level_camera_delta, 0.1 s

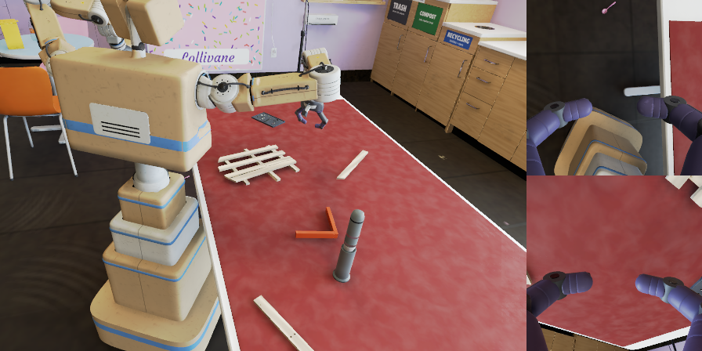R 232 614 1302, 11 95 30, -87 -5 49, 37, tips 0 -27 130, 0 26 131. L -541 522 1513, 11 91 41, 94 -22 24, 38, tips 0 28 130, 0 -27 131. Base. Camera 758, 3 56 83, 100 -6 0

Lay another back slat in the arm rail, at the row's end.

R550520487497503499501t500500500i500500500 L500500500500500500501t500500500i500500500 B500500500
